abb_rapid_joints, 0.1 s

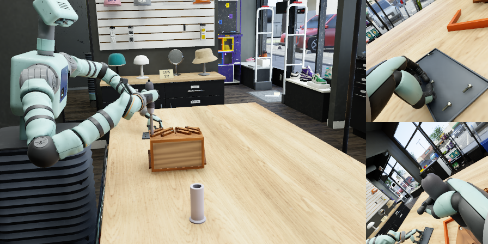R joints 12 58 1 125 124 -36 54, 439 -179 299, -8 100 1, 100 8 -2, 0, tips 11 47 97, 17 25 96, 5 35 64. L joints 55 72 -75 106 58 -26 65, 492 222 3, -8 -33 -94, -97 24 0, 0, tips 14 -30 90, 15 -49 92, 6 -36 62. Torso joints 210. Base. Camera 354 -1507 543, 16 95 -27, 99 -17 -3
T_ROB_R: MoveAbsJ [12.0,57.9,1.0,125.0,123.9,-36.1,54.1], vmax, fine, tool0;
T_ROB_R: g_MoveTo 0.0;
T_ROB_R: Set_thumb [11.2,47.1,97.1];
T_ROB_R: Set_index [17.4,25.1,95.7];
T_ROB_R: Set_middle [5.0,35.3,64.1];
T_ROB_L: MoveAbsJ [54.8,72.1,-74.8,105.7,58.0,-26.4,65.0], vmax, fine, tool0;
T_ROB_L: g_MoveTo 0.0;
T_ROB_L: Set_thumb [14.5,-30.3,90.4];
T_ROB_L: Set_index [15.3,-48.7,91.8];
T_ROB_L: Set_middle [5.7,-36.2,62.0];
Set_torso [209.6];
Set_base [0.0,0.0,0.0];

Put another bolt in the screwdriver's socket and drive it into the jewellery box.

T_ROB_R: MoveAbsJ [11.8,57.1,1.0,124.8,124.4,-36.3,53.6], vmax, fine, tool0;
T_ROB_R: Set_thumb [18.1,57.9,91.4];
T_ROB_R: Set_index [19.3,17.2,89.8];
T_ROB_R: Set_middle [5.1,35.2,60.7];
T_ROB_L: MoveAbsJ [54.8,72.1,-74.8,105.7,58.0,-26.5,65.1], vmax, fine, tool0;
T_ROB_L: Set_thumb [14.5,-30.1,90.4];
T_ROB_L: Set_index [14.9,-48.3,91.9];
T_ROB_L: Set_middle [5.7,-36.3,62.1];
Set_base [0.0,-0.1,0.0];
